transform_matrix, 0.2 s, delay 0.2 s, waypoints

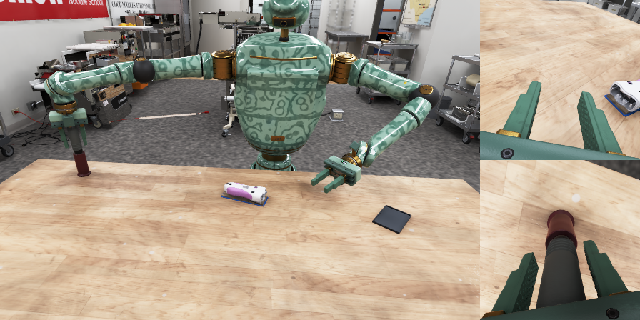R 393 -748 890, 0 0 -100, -50 87 0, 50. L 542 119 852, 62 -75 -24, -77 -64 0, 40. Base. Camera 1326 -76 1326, -89 -6 -45, -8 100 1
right matrix: -0.865 -0.501 -0.003 0.393 -0.501 0.865 0.000 -0.748 0.003 0.002 -1.000 0.890; gripper: 0.050
left matrix: 0.153 -0.770 0.619 0.542 -0.185 -0.638 -0.748 0.119 0.971 0.000 -0.240 0.852; gripper: 0.040
base: 0.000 0.000 0.000

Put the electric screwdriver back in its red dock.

right matrix: -0.865 -0.502 -0.003 0.393 -0.502 0.865 0.002 -0.748 0.002 0.003 -1.000 0.897
left matrix: 0.152 -0.770 0.620 0.542 -0.175 -0.638 -0.750 0.118 0.973 0.005 -0.231 0.852
